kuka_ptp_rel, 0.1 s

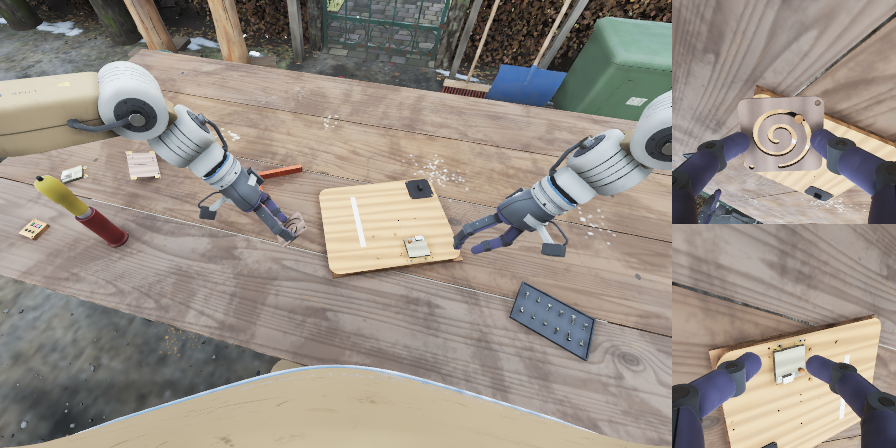R joints 96 56 -114 106 -51 18 47, 352 -260 124, -6 46 -88, -4 88 46, 33, tips 0 -25 146, 0 24 147. L joints 86 31 -98 92 -54 15 1, 395 100 134, -10 -52 -85, 86 38 -33, 45, tips 0 28 145, 0 -33 146. Torso joints 513. Base. Head 0 57. Camera 91 -1 609, 54 0 -84, 0 -100 0

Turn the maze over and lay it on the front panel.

R: PTP_REL {A1 -1.12, A2 -0.05, A3 0.84, A4 -0.86, A5 0.86, A6 1.14, A7 2.95}
R: GRIP(35.7)
R: SET_thumb({thumb_x 0.0, thumb_y 1.0, thumb_z 0.0})
R: SET_index({index_x 0.0, index_y -1.3, index_z 0.0})
L: PTP_REL {A1 -1.88, A2 0.87, A3 1.21, A4 -0.55, A5 1.44, A6 1.04, A7 1.90}
L: GRIP(29.7)
